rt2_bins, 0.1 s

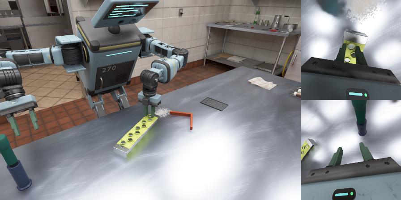R 438 -545 168, 59 -1 -81, -19 -97 -13, 52. L 504 -20 62, 0 0 -100, 92 40 0, 28. Base. Camera 1144 -490 601, -70 52 -49, 60 80 0

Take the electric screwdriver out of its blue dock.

0 129 115 129 120 118 138 134 128 129 134 128 128 128 179 128 128 128
